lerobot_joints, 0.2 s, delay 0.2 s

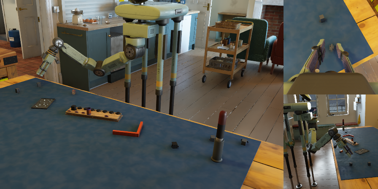R joints 95 55 -42 93 -130 94 173, 581 -564 108, 52 -28 -81, -43 -90 3, 34. Torso joints 619. Base. Camera 1796 1035 707, -79 -49 -37, -53 85 2
{"j1.pos": 94.6, "j2.pos": 55.4, "j3.pos": -42.2, "j4.pos": 93.1, "j5.pos": -130.4, "j6.pos": 93.5, "j7.pos": 172.5, "grip.pos": 29, "t1.pos": 619.0, "forward.pos": 0.0, "left.pos": 0.0, "turn_left.pos": 0.0}

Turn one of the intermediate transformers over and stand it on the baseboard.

{"j1.pos": 95.6, "j2.pos": 51.0, "j3.pos": -42.5, "j4.pos": 92.6, "j5.pos": -132.8, "j6.pos": 90.3, "j7.pos": 171.5, "grip.pos": 29, "t1.pos": 619.1, "forward.pos": 0.0, "left.pos": 0.0, "turn_left.pos": 0.0}
